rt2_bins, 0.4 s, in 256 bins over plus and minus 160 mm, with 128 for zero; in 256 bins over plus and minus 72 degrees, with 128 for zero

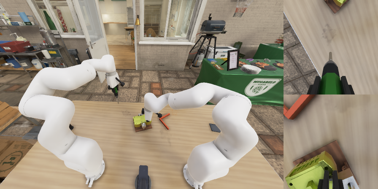R 404 -28 109, 1 0 -100, -98 18 -1, 5. L 554 265 314, 1 1 -100, -91 41 -1, 32. Camera -76 4 816, 75 4 -66, 5 -100 0

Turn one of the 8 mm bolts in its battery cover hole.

0 129 129 129 128 128 101 217 128 128 128 128 128 128 193
